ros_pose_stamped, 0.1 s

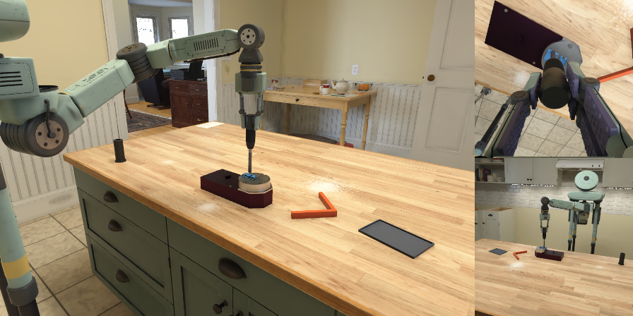R 742 -239 1008, 0 0 -100, 46 -89 0, 29. Base. Camera 12 -884 1222, 68 66 -32, 69 -72 -1
pose: {position: {x: 0.7423, y: -0.2391, z: 1.0077}, orientation: {x: -0.972, y: -0.237, z: -0.002, w: 0.001}}
gripper: {position: 0.0295}
base: {forward: 0.0000, left: 0.0000, turn_left: 0.000}

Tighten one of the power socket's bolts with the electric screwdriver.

pose: {position: {x: 0.7413, y: -0.2392, z: 1.0037}, orientation: {x: -0.971, y: -0.237, z: -0.001, w: 0.001}}
gripper: {position: 0.0002}
base: {forward: 0.0000, left: -0.0002, turn_left: 0.000}
